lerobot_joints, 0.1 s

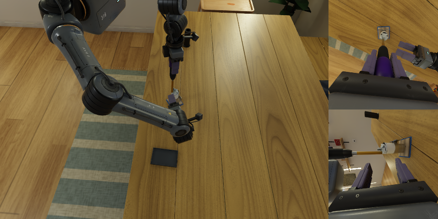R joints 77 40 -118 70 -37 74 -89, 437 -171 110, -46 83 -31, 38 -13 -92, 60. L joints 101 -4 -96 89 -84 11 38, 405 -93 249, 0 0 -100, 57 -82 0, 35. Torso joints 736. Base. Camera 617 -759 918, -21 54 -81, 93 36 0
{"right_j1.pos": 77.0, "right_j2.pos": 40.4, "right_j3.pos": -118.3, "right_j4.pos": 70.4, "right_j5.pos": -36.9, "right_j6.pos": 73.7, "right_j7.pos": -89.4, "right_grip.pos": 64, "left_j1.pos": 100.8, "left_j2.pos": -4.2, "left_j3.pos": -95.6, "left_j4.pos": 89.0, "left_j5.pos": -83.7, "left_j6.pos": 10.9, "left_j7.pos": 37.9, "left_grip.pos": 37, "t1.pos": 736.2, "forward.pos": 0.0, "left.pos": 0.0, "turn_left.pos": 0.0}

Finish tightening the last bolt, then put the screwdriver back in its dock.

{"right_j1.pos": 77.0, "right_j2.pos": 40.4, "right_j3.pos": -118.3, "right_j4.pos": 70.3, "right_j5.pos": -36.8, "right_j6.pos": 73.8, "right_j7.pos": -89.4, "right_grip.pos": 64, "left_j1.pos": 100.8, "left_j2.pos": -4.1, "left_j3.pos": -95.6, "left_j4.pos": 89.1, "left_j5.pos": -83.6, "left_j6.pos": 10.8, "left_j7.pos": 37.9, "left_grip.pos": 27, "t1.pos": 736.2, "forward.pos": -0.1, "left.pos": 0.1, "turn_left.pos": 0.0}
